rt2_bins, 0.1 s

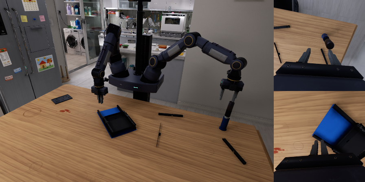R 451 -106 106, 1 0 -100, -1 100 0, 9. L 294 716 242, 0 -1 -100, -8 100 -1, 60. Base. Camera 1301 503 723, -83 -32 -46, -37 93 3

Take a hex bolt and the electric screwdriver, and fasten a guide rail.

0 126 112 127 129 128 112 233 125 136 127 126 128 125 115 128 128 128
